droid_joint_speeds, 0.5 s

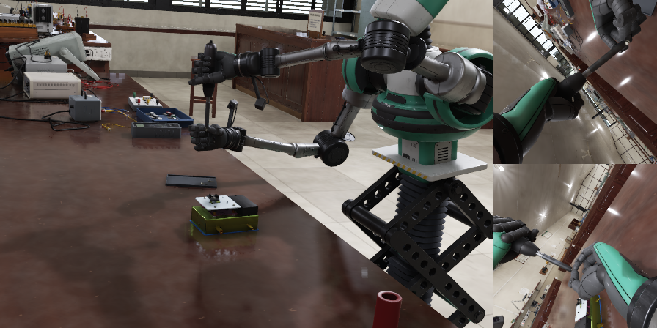R joints 15 17 -1 95 112 -35 11, 591 -149 188, 24 94 24, 97 -25 0, 0, tips 18 40 106, 19 53 108, 7 44 64, -10 43 57, -22 41 52. L joints 120 11 -111 88 15 -28 9, 653 -155 332, 99 -8 -11, 10 98 15, 0, tips 35 -64 103, 20 -39 66, 5 -38 66, -10 -34 62, -22 -32 59. Torso joints 211. Base. Camera 1106 1400 540, -37 -89 -26, -93 36 8

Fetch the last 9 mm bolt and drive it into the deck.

[0.01, -0.02, 0.01, -0.07, 0.03, -0.06, -0.06, 1.00, 0.000, 0.000, 0.000, 0.000, 0.000, 0.000, 0.000, 0.000, 0.000, 0.000, 0.000, 0.000, 0.000, 0.000, 0.000, 0.00, 0.00, 0.00, 0.00, 0.00, 0.00, 0.00, 1.00, 0.000, 0.000, 0.000, 0.000, 0.000, 0.000, 0.000, 0.000, 0.000, 0.000, 0.000, 0.000, 0.000, 0.000, 0.000, 0.000, 0.000, 0.000, 0.000]
